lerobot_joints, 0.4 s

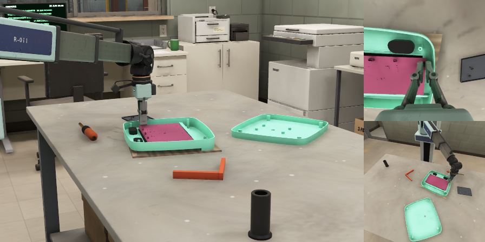R joints -37 80 158 158 -1 -80 44, 661 454 46, 0 0 -100, 12 99 0, 5. Torso joints 675. Base. Camera 56 -1239 473, 40 89 -23, 91 -41 -1
{"j1.pos": -36.9, "j2.pos": 80.2, "j3.pos": 158.2, "j4.pos": 158.2, "j5.pos": -0.9, "j6.pos": -80.0, "j7.pos": 43.7, "grip.pos": 5, "t1.pos": 675.0, "forward.pos": 0.0, "left.pos": 0.0, "turn_left.pos": 0.0}

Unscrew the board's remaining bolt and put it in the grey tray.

{"j1.pos": -37.0, "j2.pos": 80.2, "j3.pos": 159.0, "j4.pos": 159.0, "j5.pos": -1.2, "j6.pos": -80.6, "j7.pos": -6.7, "grip.pos": 5, "t1.pos": 674.9, "forward.pos": 0.0, "left.pos": 0.0, "turn_left.pos": 0.0}
